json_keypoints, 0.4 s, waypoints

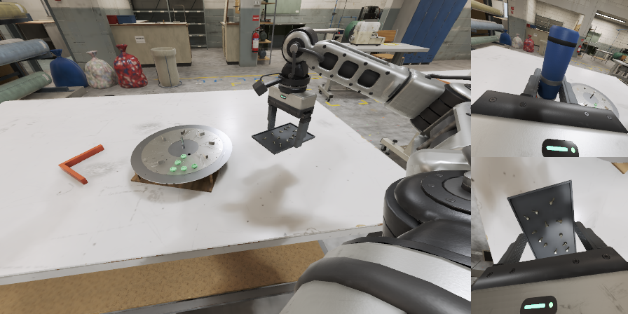R 360 -442 130, 0 0 -100, 99 -15 0, 96. L 535 136 266, 88 -47 -1, -47 -88 1, 34. Base. Head -40 38. Camera 107 -56 395, 60 -51 -62, -64 -77 0
{"right": {"points": [360.1, -442.1, 249.8, 302.5, -433.6, 129.9, 417.0, -450.7, 129.6]}, "left": {"points": [429.3, 193.1, 266.5, 522.1, 112.5, 265.8, 547.7, 159.9, 265.3]}, "base": [0.0, 0.0, 0.000], "head": [-0.699, 0.665]}

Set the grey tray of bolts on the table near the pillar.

{"right": {"points": [363.7, -439.2, 253.3, 310.9, -431.4, 133.6, 415.6, -445.9, 133.1]}, "left": {"points": [425.5, 198.7, 267.7, 527.3, 134.2, 267.0, 536.5, 152.0, 266.8]}, "base": [0.0, 0.0, -0.236], "head": [-0.690, 0.664]}
